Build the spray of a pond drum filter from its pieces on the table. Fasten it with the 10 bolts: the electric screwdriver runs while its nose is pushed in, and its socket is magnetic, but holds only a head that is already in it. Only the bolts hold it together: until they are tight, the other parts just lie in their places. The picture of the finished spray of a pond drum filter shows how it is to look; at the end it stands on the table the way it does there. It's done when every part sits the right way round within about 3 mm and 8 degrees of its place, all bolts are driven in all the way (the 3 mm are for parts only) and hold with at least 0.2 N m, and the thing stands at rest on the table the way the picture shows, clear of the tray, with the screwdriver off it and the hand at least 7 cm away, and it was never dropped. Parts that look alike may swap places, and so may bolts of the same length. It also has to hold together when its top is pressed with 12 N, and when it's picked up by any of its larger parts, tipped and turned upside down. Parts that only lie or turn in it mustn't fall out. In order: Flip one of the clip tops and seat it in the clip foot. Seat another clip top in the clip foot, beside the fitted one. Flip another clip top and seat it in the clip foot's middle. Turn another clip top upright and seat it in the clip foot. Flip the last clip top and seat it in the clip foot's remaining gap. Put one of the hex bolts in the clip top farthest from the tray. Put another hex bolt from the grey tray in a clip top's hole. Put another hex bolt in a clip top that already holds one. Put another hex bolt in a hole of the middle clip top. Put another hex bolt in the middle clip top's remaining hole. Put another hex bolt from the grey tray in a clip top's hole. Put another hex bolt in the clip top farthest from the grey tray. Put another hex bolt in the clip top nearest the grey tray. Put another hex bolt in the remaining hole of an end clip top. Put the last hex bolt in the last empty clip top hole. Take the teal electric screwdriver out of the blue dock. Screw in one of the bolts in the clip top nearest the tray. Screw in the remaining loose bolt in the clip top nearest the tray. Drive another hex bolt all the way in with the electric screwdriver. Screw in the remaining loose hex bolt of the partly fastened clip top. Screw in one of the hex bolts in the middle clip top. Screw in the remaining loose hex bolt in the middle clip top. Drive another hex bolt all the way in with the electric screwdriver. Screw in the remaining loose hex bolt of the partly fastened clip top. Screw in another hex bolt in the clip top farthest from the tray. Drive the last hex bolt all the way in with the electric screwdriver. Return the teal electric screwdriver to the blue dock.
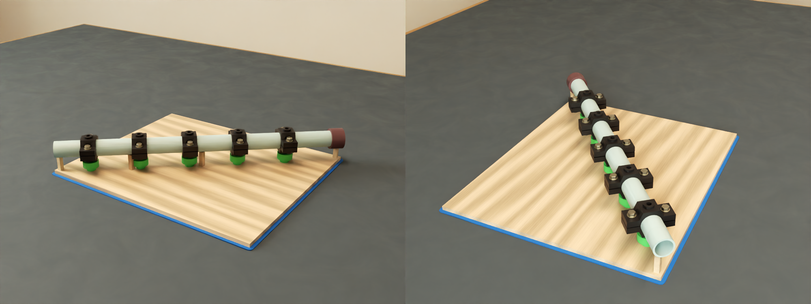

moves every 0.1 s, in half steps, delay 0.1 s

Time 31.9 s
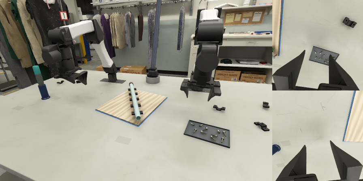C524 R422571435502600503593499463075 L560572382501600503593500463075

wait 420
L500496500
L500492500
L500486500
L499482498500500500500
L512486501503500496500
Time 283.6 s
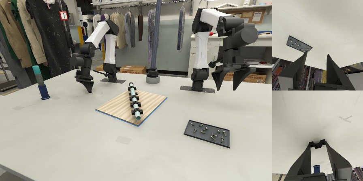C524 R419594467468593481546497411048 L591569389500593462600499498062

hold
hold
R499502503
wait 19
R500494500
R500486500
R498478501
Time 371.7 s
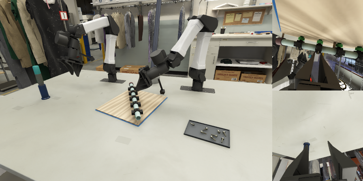C524 R403566464471589465577500436061 L497585433412547502501505400017

hold
L498498496
hold
hold
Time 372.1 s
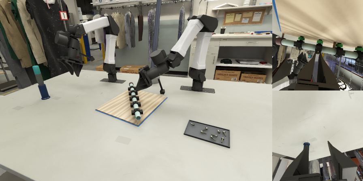C524 R403566464471589465577500436061 L497585433412547502501505400012

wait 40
L499496498
L497490499
L498482501
L499476498
L498470496
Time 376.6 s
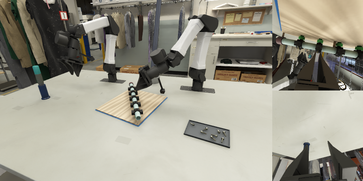C524 R403566464471589465577500436061 L497583433412548502501505400012

L497464495
L497456488502496499500
L499448470507488492500
L504454443517474483500
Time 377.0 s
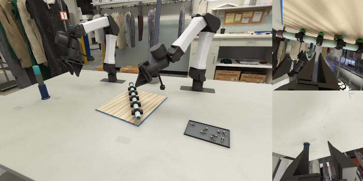C524 R403566464471589465577500436061 L497577431413548501503506400012

L512480417527460472500
L521510399536450463500
L530528391539444462500
L540530393540442463500
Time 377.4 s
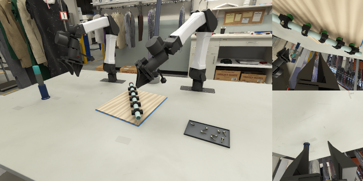C524 R403566464471589465577500436061 L499574415425566489533521408012

L550528395539442466500
L559528399539440466500
L570528405539438466500
L578526412539438466500
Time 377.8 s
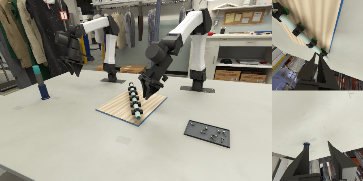C524 R403566464471589465577500436061 L510580394449585484571530437012

L587526417540438468500
L595524425540438468500
L602522435540436468500
L601520446538440469500
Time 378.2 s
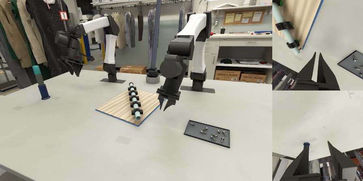C524 R403566464471589465577500436061 L527584379475597493595523481012

L597516457536444472500
L590514466533450476504
L579512476527458478500
L563514484523468483500
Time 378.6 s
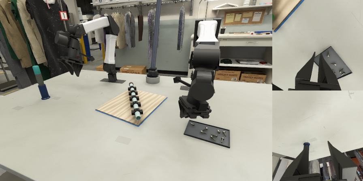C524 R403566464471589465577500436061 L546587371493599511598505521016

L548514489516476488500
L533514491511482490500
L520516495
L509518496501496497503
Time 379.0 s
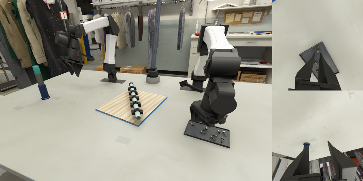C524 R403566464471589465577500436061 L554589369498598520594495534016

L502514499502498499500
hold
L503506501502500499494
L502506499500500500500
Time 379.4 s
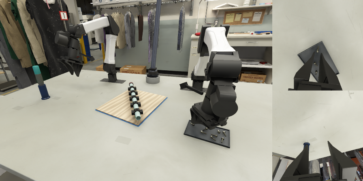C524 R403566464471589465577500436061 L554591369498598520593494536019

hold
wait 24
L501506502502498499500
L501514502503496501500
L501520502503494501500
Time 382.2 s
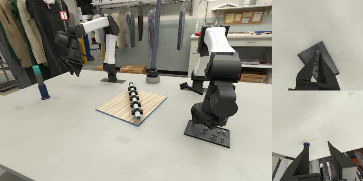C524 R403566464471589465577500436061 L554591369498598520593494536013

L499522503
L497520504
L501518502
L503514501
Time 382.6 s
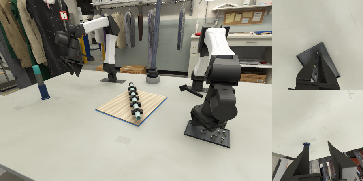C524 R403566464471589465577500436061 L554594369498598521593494538013

L499510503
hold
L499508503504500500487
hold
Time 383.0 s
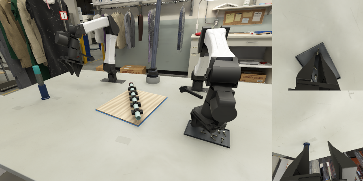C524 R403566464471589465577500436061 L554595369498598521592494538013

L498508501502500499500
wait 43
L500502500
L500490500500500500500
L500482500
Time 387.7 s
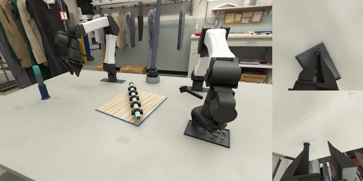C524 R403566464471589465577500436061 L554595369498598522592494538008

L500478500
L491476500494504501500
L479476499490512502500
L464474499480520505500
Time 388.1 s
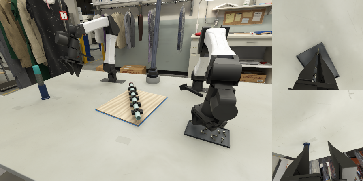C524 R403566464471589465577500436061 L554592370498598521593494537008

L442476503471530509500
L421472511461542512500
L406470520456550514500
L399466530452554516500
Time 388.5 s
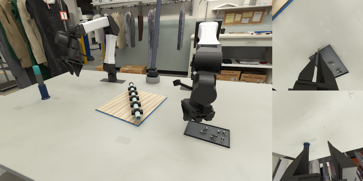C524 R403566464471589465577500436061 L543588370495600504598504519008

L397462535451554518500
L400458545450552521500
L401456557450552521500
L407460570455552521500
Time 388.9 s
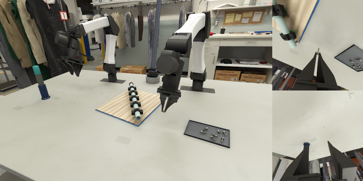C524 R403566464471589465577500436061 L522581376478594475596517478008

L410468577457552520500
L421478586458550520500
L429486593460548519500
L438492600463546520500
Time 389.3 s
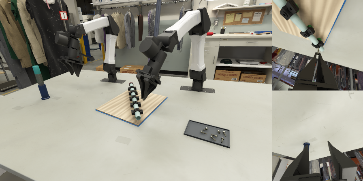C524 R403566464471589465577500436061 L503575391453579461579517441008

L444490606464546521500
L455490607466544522500
L468488601468540522500
L481494591474532519500
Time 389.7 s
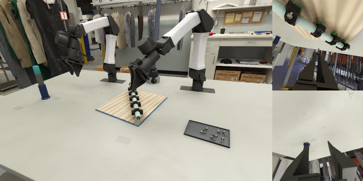C524 R403566464471589465577500436061 L491573412430561462553510416008

L489504576479524516500
L494516558485518511500
L498526538491510504500
L499524522496504502500
